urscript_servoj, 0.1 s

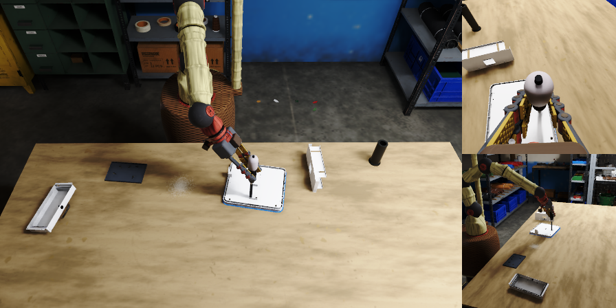R joints -8 -15 65 71 48 50 -94, 600 242 925, 20 60 -78, 96 -29 2, 29. Torso joints 60. Base. Camera 1373 171 1893, -66 0 -75, 0 100 0
servoj([-0.1444, -0.2565, 1.1264, 1.2415, 0.8297, 0.8710, -1.6422])
rq_move(199)
set_torso([0.060])
set_base([0.000, 0.000, 0.0000])

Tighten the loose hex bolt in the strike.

servoj([-0.1442, -0.2553, 1.1236, 1.2410, 0.8260, 0.8741, -1.6375])
rq_move(255)
